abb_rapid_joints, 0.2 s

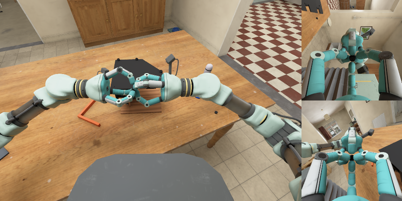R joints 48 37 -55 117 -72 37 -91, 421 51 298, 0 100 -1, 50 0 -87, 10, tips 0 -13 132, 11 7 131, -11 7 131. L joints 43 49 -48 116 -55 46 -50, 421 45 296, 0 -100 0, 50 0 86, 26, tips 0 21 132, 18 -10 133, -18 -10 132. Torso joints 354. Base. Camera 102 0 623, 63 -1 -77, -1 -100 0
T_ROB_R: MoveAbsJ [47.5,36.9,-54.7,116.6,-71.7,36.6,-90.6], vmax, fine, tool0;
T_ROB_R: g_MoveTo 10.1;
T_ROB_R: Set_thumb [0.0,-13.1,131.6];
T_ROB_R: Set_index [11.3,7.0,131.3];
T_ROB_R: Set_middle [-10.9,6.6,131.3];
T_ROB_L: MoveAbsJ [42.5,49.3,-47.9,115.9,-55.3,46.4,-49.6], vmax, fine, tool0;
T_ROB_L: g_MoveTo 25.5;
T_ROB_L: Set_thumb [0.0,21.0,132.4];
T_ROB_L: Set_index [18.2,-10.5,132.6];
T_ROB_L: Set_middle [-17.7,-10.1,132.3];
Set_torso [353.7];
Set_base [0.0,0.0,0.0];

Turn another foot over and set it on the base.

T_ROB_R: MoveAbsJ [47.5,36.9,-54.7,116.6,-71.8,36.5,-90.5], vmax, fine, tool0;
T_ROB_R: g_MoveTo 0.0;
T_ROB_R: Set_thumb [0.0,-9.4,129.6];
T_ROB_R: Set_index [5.3,4.8,127.3];
T_ROB_R: Set_middle [-5.9,3.5,127.5];
T_ROB_L: g_MoveTo 25.1;
T_ROB_L: Set_index [17.2,-10.0,132.1];
T_ROB_L: Set_middle [-17.7,-10.0,132.4];
